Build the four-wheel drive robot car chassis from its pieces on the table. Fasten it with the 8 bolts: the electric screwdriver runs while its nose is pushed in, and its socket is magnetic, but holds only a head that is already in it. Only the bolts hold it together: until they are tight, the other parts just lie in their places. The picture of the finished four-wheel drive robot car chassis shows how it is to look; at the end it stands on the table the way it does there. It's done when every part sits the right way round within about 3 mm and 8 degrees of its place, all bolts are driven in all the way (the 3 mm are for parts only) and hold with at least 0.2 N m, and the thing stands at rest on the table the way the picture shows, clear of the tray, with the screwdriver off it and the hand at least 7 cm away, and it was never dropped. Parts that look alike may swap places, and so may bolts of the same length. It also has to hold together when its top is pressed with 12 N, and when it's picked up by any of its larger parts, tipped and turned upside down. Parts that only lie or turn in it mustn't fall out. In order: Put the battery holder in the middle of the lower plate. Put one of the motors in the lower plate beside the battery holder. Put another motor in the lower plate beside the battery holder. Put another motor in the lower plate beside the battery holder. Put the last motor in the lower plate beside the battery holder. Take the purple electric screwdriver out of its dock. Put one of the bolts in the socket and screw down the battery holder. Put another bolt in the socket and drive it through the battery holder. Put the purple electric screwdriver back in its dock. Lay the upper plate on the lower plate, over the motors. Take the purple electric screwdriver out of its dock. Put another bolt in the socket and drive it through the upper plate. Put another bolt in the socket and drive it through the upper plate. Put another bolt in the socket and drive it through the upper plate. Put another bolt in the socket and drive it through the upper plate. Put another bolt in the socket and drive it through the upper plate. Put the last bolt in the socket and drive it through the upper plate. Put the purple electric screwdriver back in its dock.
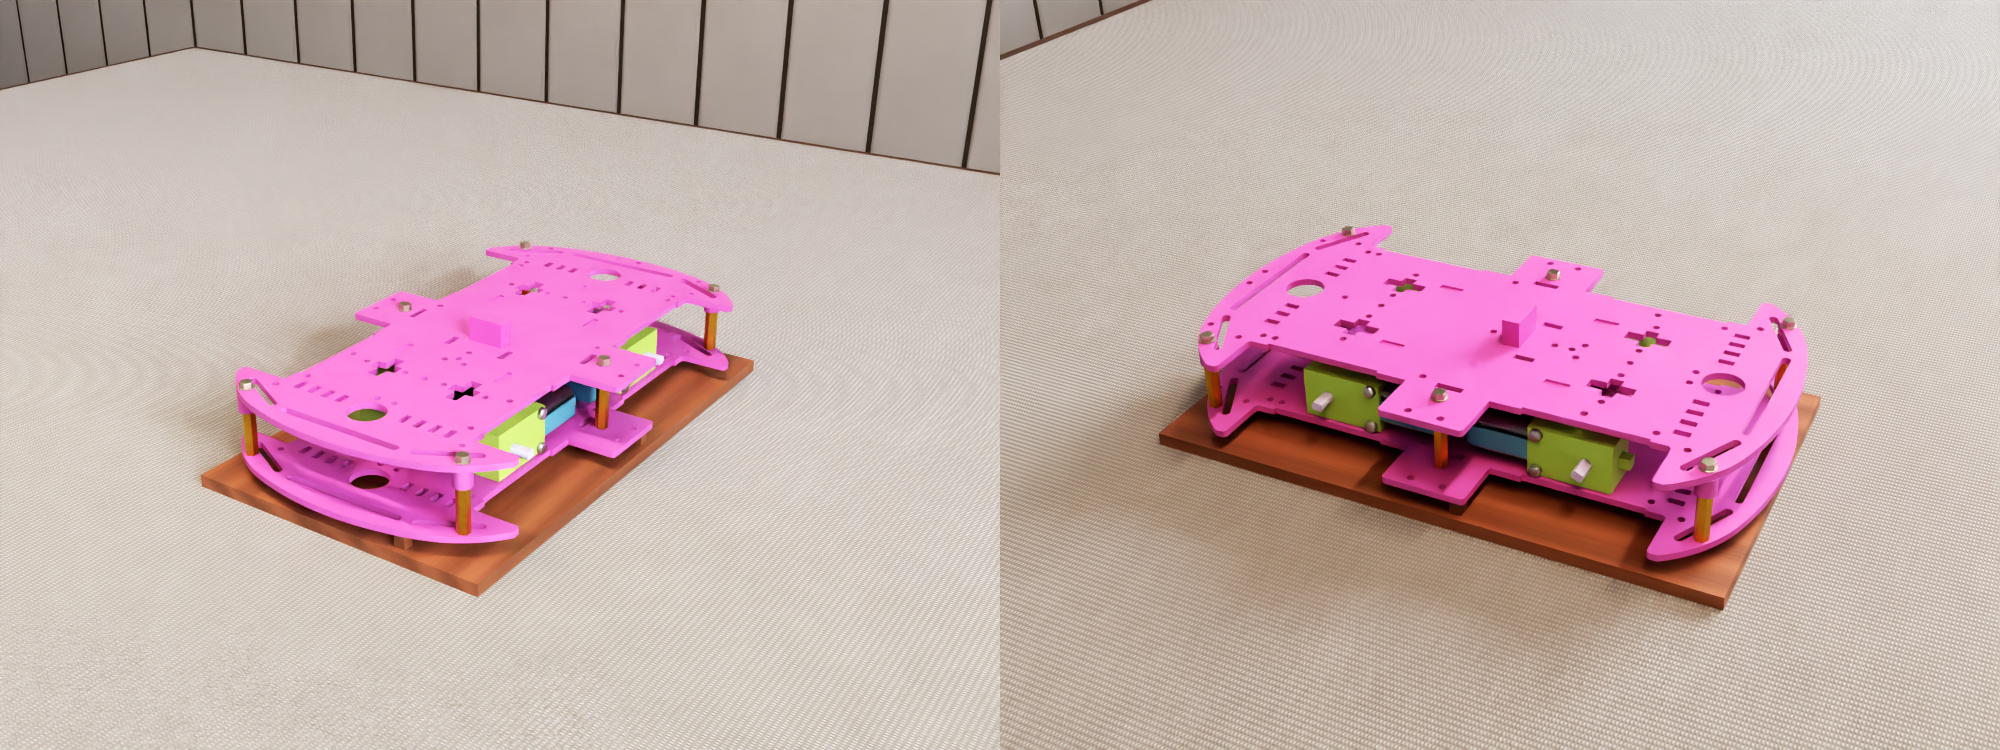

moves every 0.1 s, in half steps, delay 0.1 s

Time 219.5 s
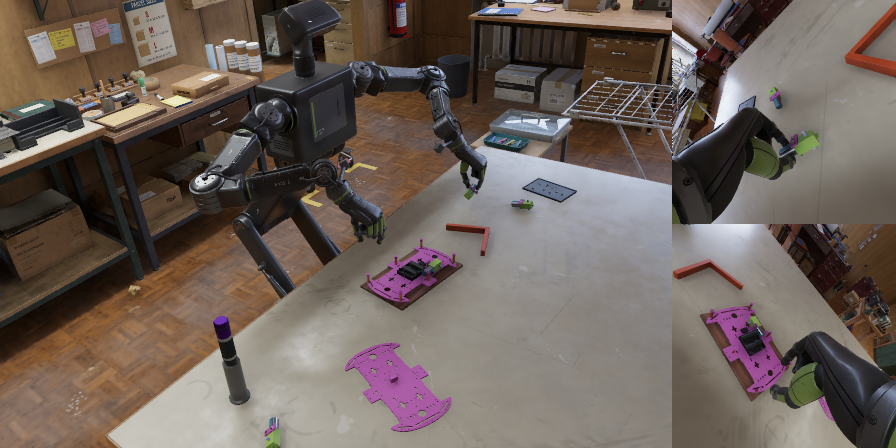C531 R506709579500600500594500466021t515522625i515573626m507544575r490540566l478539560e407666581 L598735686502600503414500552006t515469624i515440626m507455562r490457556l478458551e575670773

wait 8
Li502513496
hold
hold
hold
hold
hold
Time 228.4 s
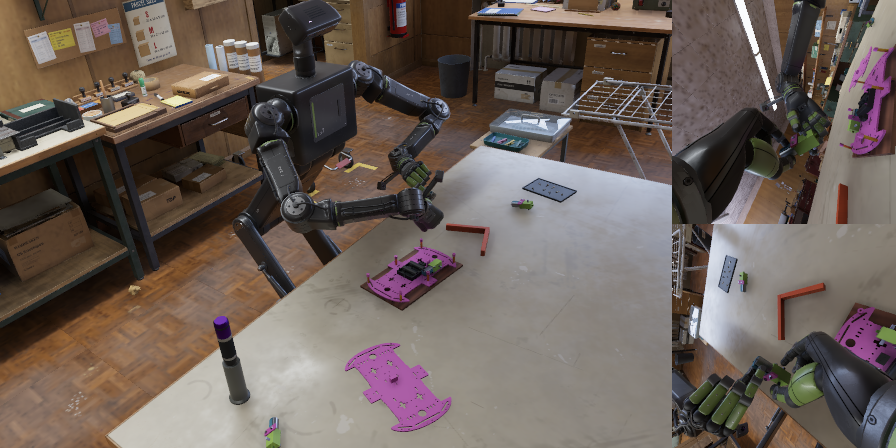C531 R549715625488527596569572489020t515523625i515572626m507544575r490540566l478539560e461690589 L553709632557541429534567566006t515468624i515439626m507455562r490457556l478458551e574691747

Rt500505500i500494500
Rt500506500i500493500
Rt500506500i500493500
Rt500506499i500492499
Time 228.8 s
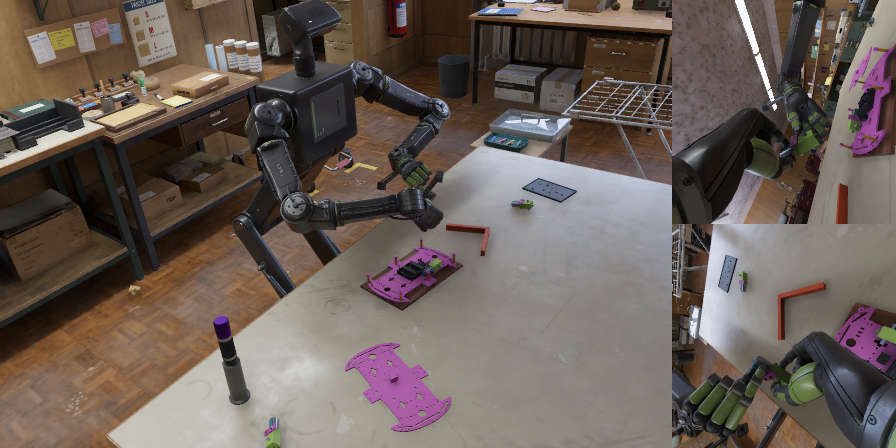C531 R549715625488527596569572489013t515527625i515567626m507544575r490540566l478539560e461691589 L553709632557541429534567566006t515468624i515440626m507455562r490457556l478458551e574691747

Rt500505499i500493499
Rt500505500i501493500
Rt500501499i500497499
Rt500506498i501493497m500500498r500500499l501501499
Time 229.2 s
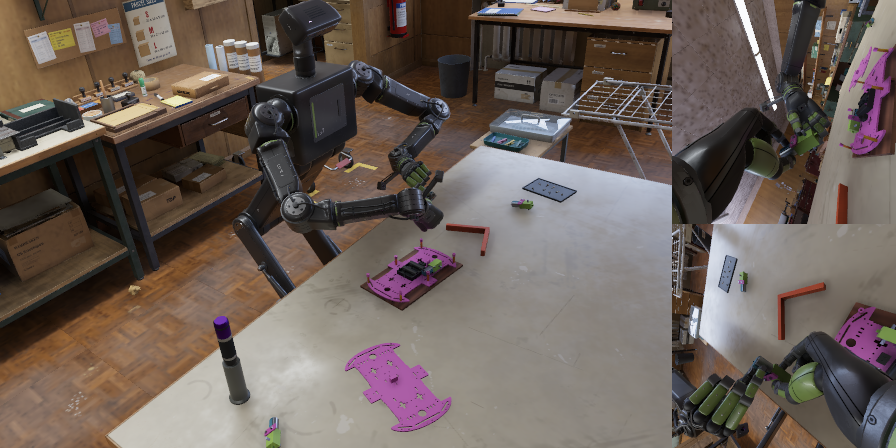C531 R549715625488527596569572489008t515530625i515561626m507544575r490540566l478539560e461691589 L553709632556541429534567566006t515468624i515440626m507455562r490457556l478458551e574691747

Rt501511496i502489495m500500497r500500497l501500497
Rt501514496i502488496
Rm500500497r500500497l501500497
Rm500500497r500500497l501500497
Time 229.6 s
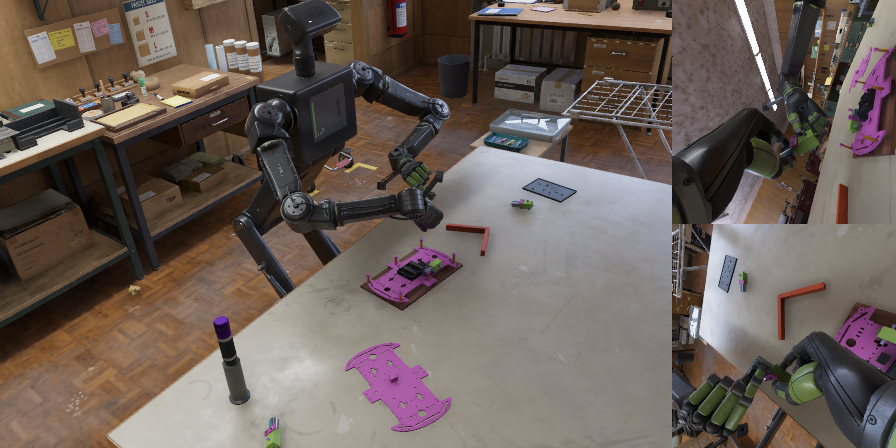C531 R549715625488527596569572489007t515530624i516560625m507544572r490540563l479539557e461691589 L553709632556541429534567566006t515469625i515440626m507455562r490457556l478458551e574691747

Rm500500497
Rm500500497r500500497l500500498
Rm500500497r500501497l500500498
Rm500500497l500500498
Rm500500497r500501497l500501498
Rm500500497r500501498
Rm500500497
Rr500501499l500501499
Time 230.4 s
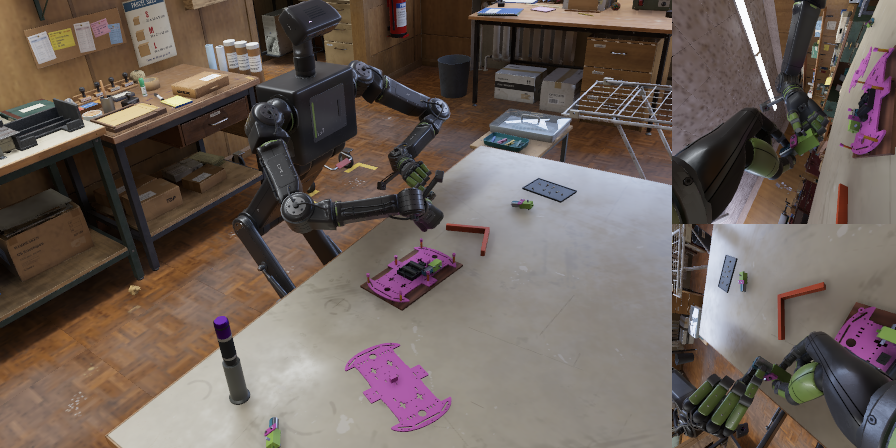C531 R549715625488527596569572489007t515530624i516560625m507544566r490541558l479540552e461691589 L553709632556541429534567566006t515469625i515440626m507455562r490457556l478458551e574691747

Rm500501498r500501499
Rl500501499
Rr500501499
Rr500501499l500501500
Rt502513496
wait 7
Lt502488496i502511496
Lt501495499i501505499
Lt500501500i500499500
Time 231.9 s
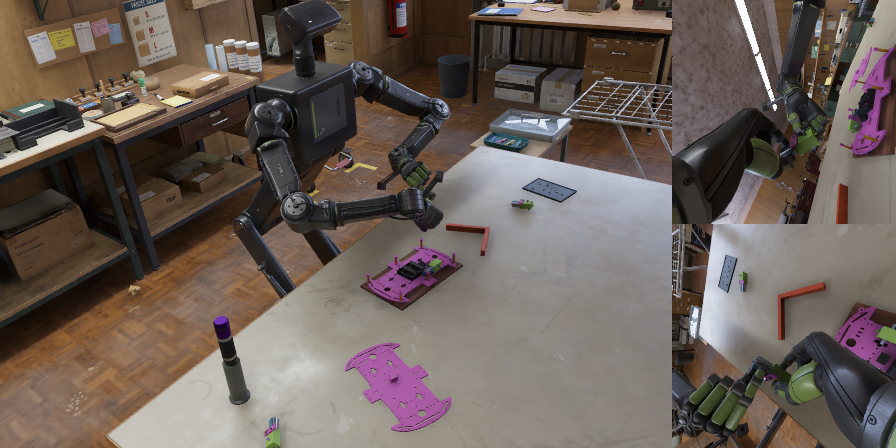C531 R549715625488527596569572489008t515530624i516560625m507545562r490543556l478542551e461691589 L553709632556541429534567566006t515469625i515440626m507455562r490457556l478458551e574691747

Lt500503500i500497500
Lt500504500i499495500
Lt500511499i499488499m500501504r500502504l500502503
Lt499509500i499490500
